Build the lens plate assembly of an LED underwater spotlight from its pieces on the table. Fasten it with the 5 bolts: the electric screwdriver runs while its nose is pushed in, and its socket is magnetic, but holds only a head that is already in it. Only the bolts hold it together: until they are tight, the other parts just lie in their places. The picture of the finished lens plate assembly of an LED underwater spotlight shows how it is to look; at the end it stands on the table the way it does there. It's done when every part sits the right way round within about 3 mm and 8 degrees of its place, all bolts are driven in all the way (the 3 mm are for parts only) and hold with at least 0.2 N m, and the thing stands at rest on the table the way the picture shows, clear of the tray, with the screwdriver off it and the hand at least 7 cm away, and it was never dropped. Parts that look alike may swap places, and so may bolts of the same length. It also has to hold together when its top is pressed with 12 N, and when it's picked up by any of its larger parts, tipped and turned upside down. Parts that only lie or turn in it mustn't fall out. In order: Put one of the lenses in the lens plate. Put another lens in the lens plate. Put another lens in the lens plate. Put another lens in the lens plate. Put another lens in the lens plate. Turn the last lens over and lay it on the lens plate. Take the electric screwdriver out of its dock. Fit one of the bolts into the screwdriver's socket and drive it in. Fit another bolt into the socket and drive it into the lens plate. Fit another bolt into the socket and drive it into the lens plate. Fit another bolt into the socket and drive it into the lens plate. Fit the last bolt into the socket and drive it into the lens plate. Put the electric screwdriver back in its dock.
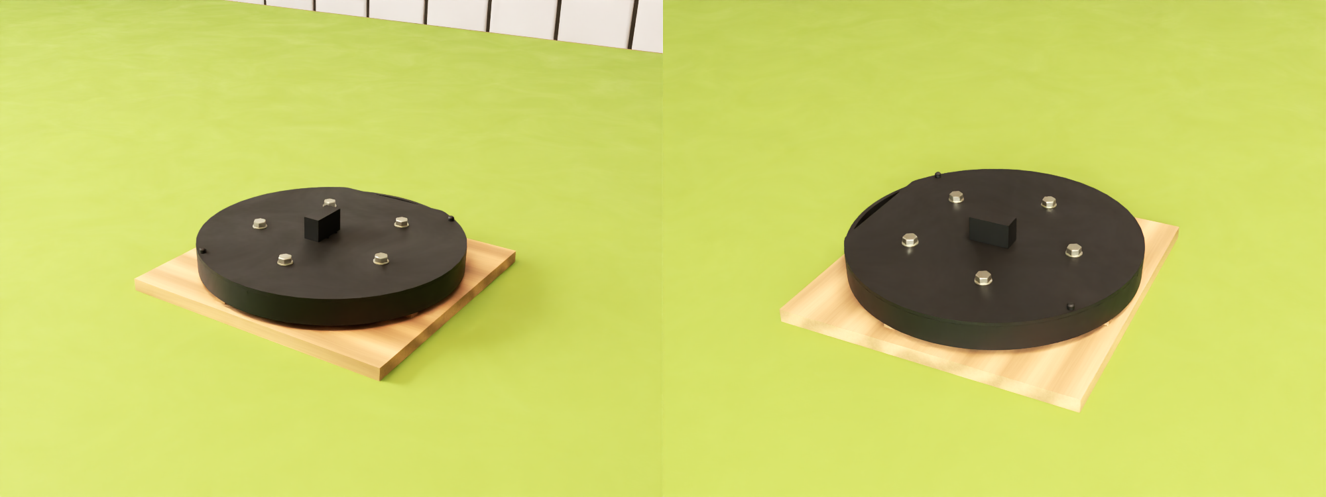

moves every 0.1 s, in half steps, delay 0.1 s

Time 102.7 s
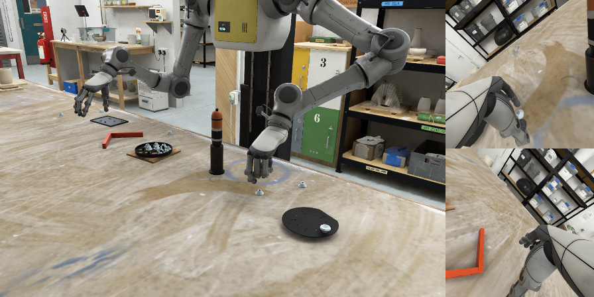C521 R379592582486599499449492414103t509490633i525612635m507613635r489613631e446581666 L525608471499600500559501581017t516473622i518426624m507453580r490456572e619527518

R515524515501506483500
R512520514501504487500e495498511
R511514511502504490500
R508510508501504492500e493498506
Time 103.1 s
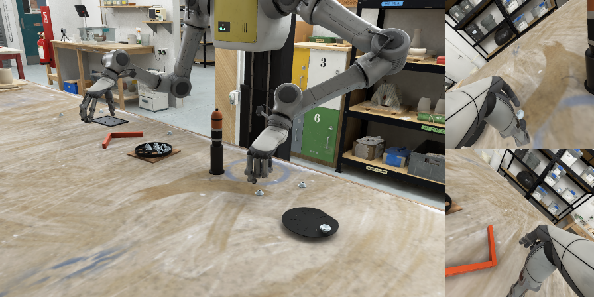C521 R383597585497600501445499416103t509490633i525612635m507613635r489613631e445580668 L525608471499600500559501581017t516473622i518426624m507453580r490456572e619527518

R504506506
R500502504
hold
hold
